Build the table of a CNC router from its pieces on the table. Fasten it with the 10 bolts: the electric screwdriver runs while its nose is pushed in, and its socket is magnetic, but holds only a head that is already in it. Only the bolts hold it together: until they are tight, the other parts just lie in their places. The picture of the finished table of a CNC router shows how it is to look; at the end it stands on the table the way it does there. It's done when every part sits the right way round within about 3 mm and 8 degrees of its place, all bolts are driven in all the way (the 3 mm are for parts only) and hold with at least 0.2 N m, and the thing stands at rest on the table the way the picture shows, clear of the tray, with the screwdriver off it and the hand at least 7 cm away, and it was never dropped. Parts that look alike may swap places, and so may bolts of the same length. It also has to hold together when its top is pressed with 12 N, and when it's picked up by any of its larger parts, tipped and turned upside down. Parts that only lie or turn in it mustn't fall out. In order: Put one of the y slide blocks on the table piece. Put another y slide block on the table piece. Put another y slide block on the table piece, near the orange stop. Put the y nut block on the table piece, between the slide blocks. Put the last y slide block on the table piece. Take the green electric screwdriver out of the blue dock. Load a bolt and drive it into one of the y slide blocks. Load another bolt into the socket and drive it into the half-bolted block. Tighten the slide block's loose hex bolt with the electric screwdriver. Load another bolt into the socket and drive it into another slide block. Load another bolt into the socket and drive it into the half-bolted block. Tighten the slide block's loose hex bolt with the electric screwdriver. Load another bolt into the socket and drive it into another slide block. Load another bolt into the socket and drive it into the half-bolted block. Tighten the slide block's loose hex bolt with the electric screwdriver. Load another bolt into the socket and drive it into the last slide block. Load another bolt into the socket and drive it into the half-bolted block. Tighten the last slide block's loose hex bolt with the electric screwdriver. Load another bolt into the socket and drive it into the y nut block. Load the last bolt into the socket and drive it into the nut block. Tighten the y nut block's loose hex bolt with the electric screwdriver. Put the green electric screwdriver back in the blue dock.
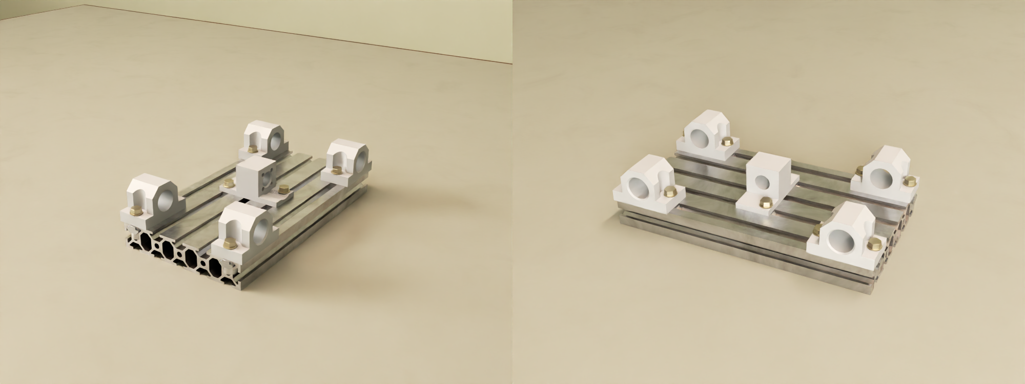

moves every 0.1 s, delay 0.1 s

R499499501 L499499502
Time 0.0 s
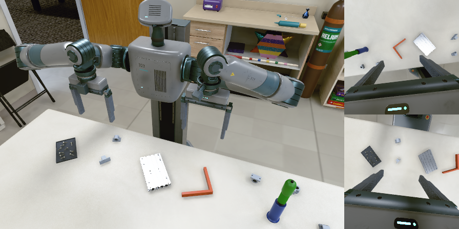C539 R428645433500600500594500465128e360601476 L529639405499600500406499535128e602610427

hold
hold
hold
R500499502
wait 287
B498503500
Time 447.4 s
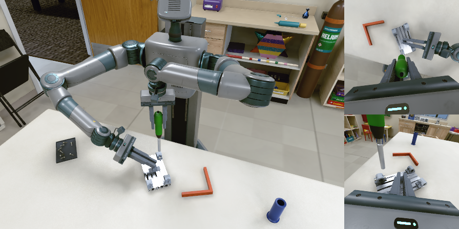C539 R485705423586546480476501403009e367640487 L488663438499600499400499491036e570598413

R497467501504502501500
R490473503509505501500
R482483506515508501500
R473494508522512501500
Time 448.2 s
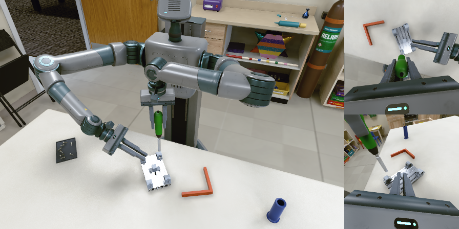C539 R469697427580556481453540421009e363619493 L488663438499600499400499491036e570598413

R459505511531522502500e500463510
R458505510531523502500
R459504510530523502500
R459504511530524502500e501471511
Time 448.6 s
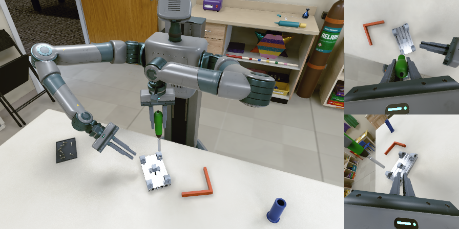C539 R456699430575564482436561453009e362608497 L488663438499600499400499491036e570598413

R459504511529524503500e499478513
R460504512529525503500e496485515
R460504511528526503500e494489515 L501498501
R460505511528527503500e493492515
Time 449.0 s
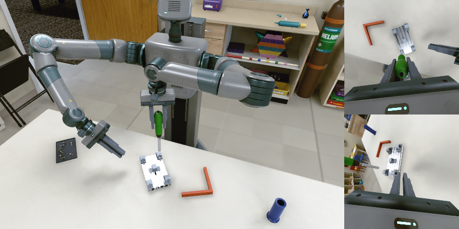C539 R443701433568571483427568494009e361602502 L488663438499600499400499491036e570598413

R459505511527527503500e493494516
R459506511526528503500e492497516
R459505511526528503500e492499516
R459504510525529504500e491500516
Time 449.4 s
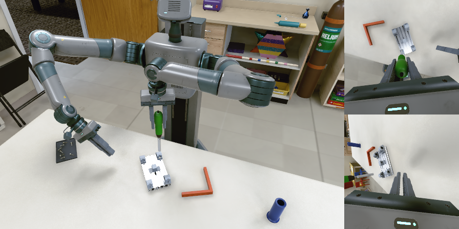C539 R430702436561578485430562535009e358600508 L488663438499600499400499491036e570598413

R459504511525530504500e491502516
R459503511524530504500e490503517
R459503511523531504500e490505518
R459503511522531504500e490507518
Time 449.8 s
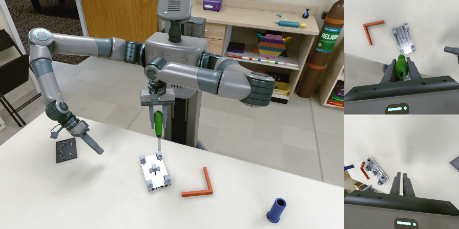C539 R416704439554583487446546571009e355601514 L488663438499600499400499491036e570598413

R459504511521532505500e489510519
R459504511520532505500e489513518
R459505512520533505500e489515518
R459504512519533505500e489517518
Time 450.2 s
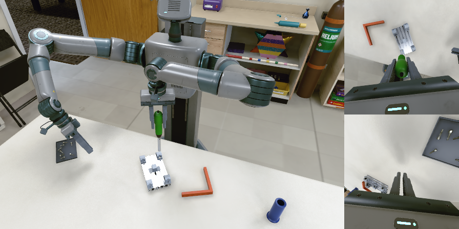C539 R404705442546588489469528591009e351604521 L488663438499600499400499491036e570598413

R460504511518534505500e489518518
R461503511517533505500e490518517
R464504510515532505500e492517514
R469506509513527504500e494517510
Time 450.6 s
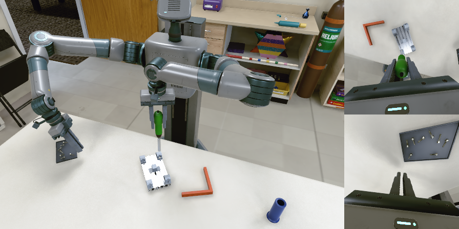C539 R390707446537592491508506599009e347609528 L488663439499600499400499491036e570598413

R476508507510522504500e495517506
R485512504507514503500e496519502
R492514502504508502500
R497511501e498516498
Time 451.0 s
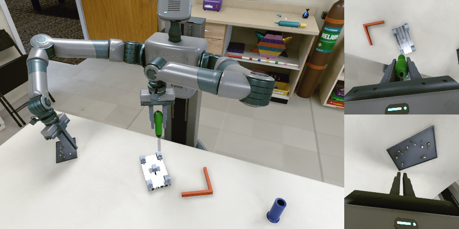C539 R385711447533594493523500597009e346615530 L488663439499600499400499491036e570598413

R499506501
hold
R501500501
hold
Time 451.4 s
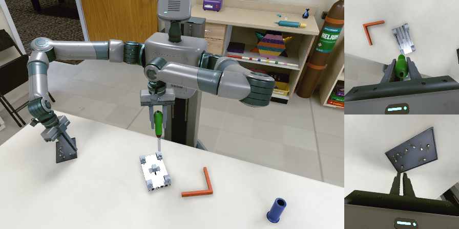C539 R385712447533594493524499597009e345617530 L488663438499600499400499491036e570598413

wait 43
R500499501
R500499500500501500500e499506500
R499501500
R498502500e499510501
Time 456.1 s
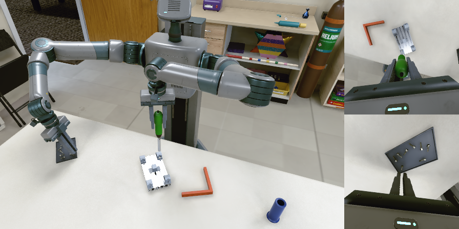C539 R384713447533594493525499597009e345619530 L488663438499600499400499491036e570598413

R497503501
R497503501
R498503501
R498504501500501500500
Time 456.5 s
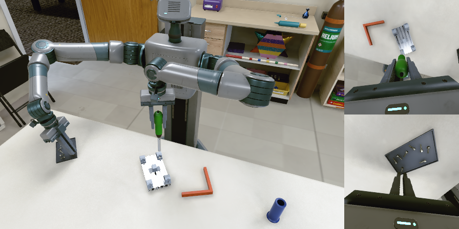C539 R383714447533594492525499597009e345621531 L488663439500600499400499491036e570599413

R498505501
R499505501
R499505502
R500505502
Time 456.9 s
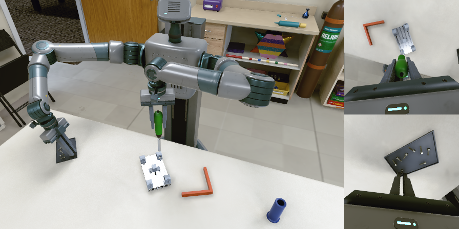C539 R382716447533594492526499597009e345622531 L488663438499600499400499491036e570599413

R501505502
R501504501
hold
hold
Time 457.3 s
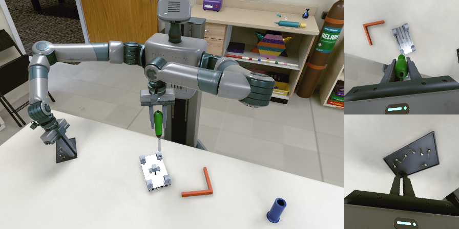C539 R382718447533594492526499597009e345622531 L488663438499600499400499491036e570599413

hold
R501499500499500500490
hold
hold
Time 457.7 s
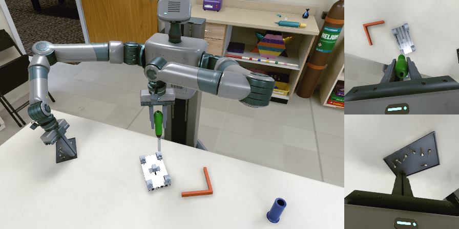C539 R382718447533594492526500597003e345622531 L488663439499600499400499491036e570599413

hold
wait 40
R501497501
R501491500
R502483500500499500500
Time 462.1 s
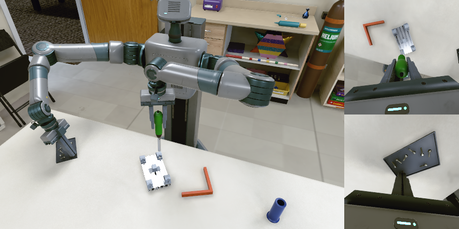C539 R382718447533594492526500597003e345622531 L488663438499600499400499491036e570599413

R505472500499496500500
R509468501496492499500
R515473500492485499500
R521483500489479498500
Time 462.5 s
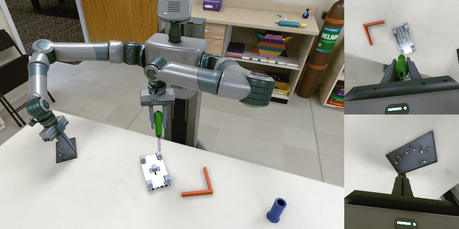C539 R384710447534594491521502598003e344620533 L488663438499600499400499491036e570599413

R525492499486473497500
R528496499484470497500
R529498499482469497500
R530498500480469497500e498510504
